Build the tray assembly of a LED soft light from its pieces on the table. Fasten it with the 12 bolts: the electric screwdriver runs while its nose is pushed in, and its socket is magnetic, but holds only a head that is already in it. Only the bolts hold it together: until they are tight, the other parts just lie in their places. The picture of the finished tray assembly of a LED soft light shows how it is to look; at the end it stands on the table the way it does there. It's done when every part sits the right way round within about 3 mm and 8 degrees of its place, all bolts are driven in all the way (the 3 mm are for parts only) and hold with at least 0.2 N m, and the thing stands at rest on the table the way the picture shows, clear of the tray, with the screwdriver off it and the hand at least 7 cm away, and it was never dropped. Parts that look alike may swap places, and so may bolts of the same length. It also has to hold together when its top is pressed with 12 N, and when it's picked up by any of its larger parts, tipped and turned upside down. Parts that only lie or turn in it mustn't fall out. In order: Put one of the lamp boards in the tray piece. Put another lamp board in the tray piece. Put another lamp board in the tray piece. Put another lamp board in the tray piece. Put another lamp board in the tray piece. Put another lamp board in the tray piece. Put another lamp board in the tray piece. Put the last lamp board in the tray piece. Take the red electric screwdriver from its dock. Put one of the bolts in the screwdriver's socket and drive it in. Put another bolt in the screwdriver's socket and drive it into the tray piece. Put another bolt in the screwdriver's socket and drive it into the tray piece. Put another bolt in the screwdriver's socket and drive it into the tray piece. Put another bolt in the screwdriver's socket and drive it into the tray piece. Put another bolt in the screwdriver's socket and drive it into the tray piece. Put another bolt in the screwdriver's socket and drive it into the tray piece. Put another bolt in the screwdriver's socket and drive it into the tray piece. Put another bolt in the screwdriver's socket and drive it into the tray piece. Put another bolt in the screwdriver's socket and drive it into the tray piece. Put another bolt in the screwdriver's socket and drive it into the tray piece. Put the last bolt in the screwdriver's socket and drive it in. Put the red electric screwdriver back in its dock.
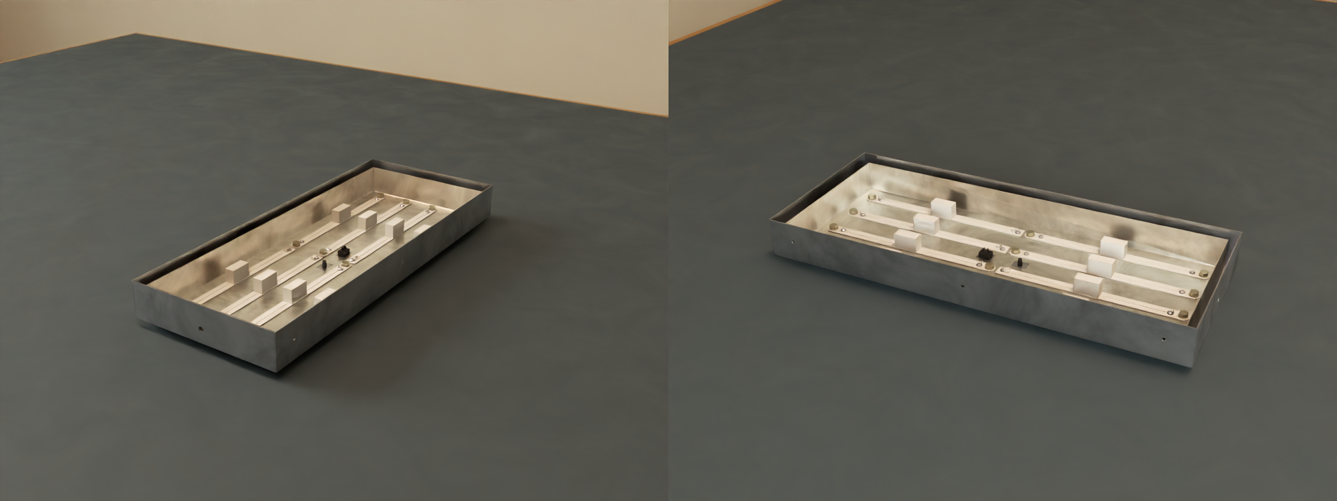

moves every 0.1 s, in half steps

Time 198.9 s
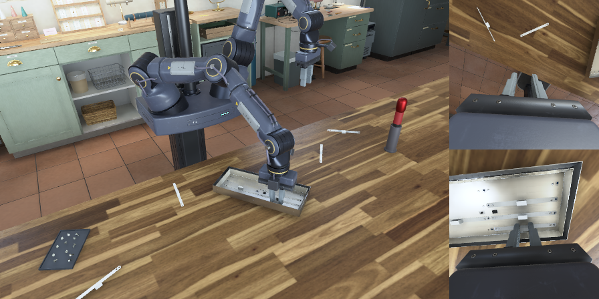C532 R532682454499600500589501454018e492587510 L573620557500600499434499425030e536519611

hold
R497500501
R499502502
R499504502
R499504502
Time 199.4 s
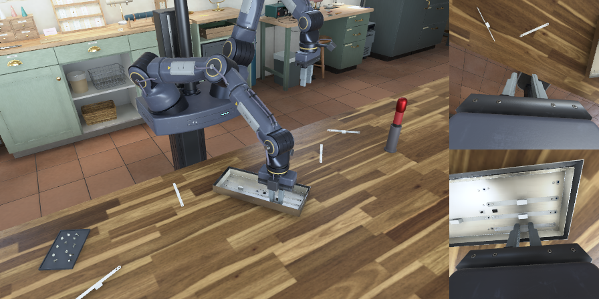C532 R532682454499600500589501454018e492587510 L573620557500600499434499425030e536519611

hold
R497500501
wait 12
R497500501500500500514
R497500501500500500513
hold
hold
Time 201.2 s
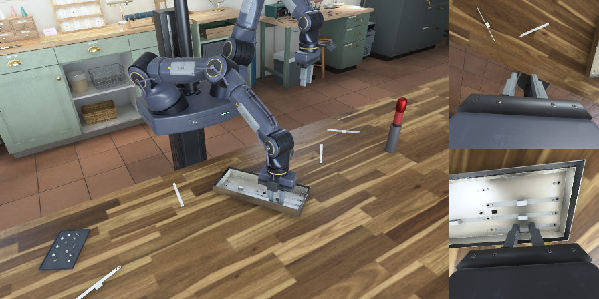C532 R532683454499600500589501454031e492588510 L573620557500600499434499425030e536519611

hold
hold
hold
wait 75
R497484501 L503504503500492500500
R497464501 L513514505501482498500
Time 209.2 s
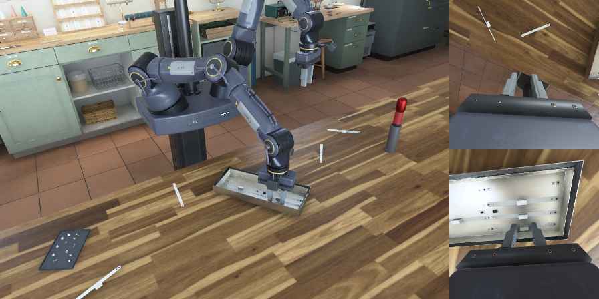C532 R532681454499600500589501454031e492587510 L574621557500600499437499422030e536519611

R488434502500498500500 L527528507499466497500
R474414505500496500500e497428523 L539540509499450497500
R453412509500492500500 L551552512499434497500
R434428514500490500500 L556558516500426496500
R414444515500486500500 L560560518500424494500
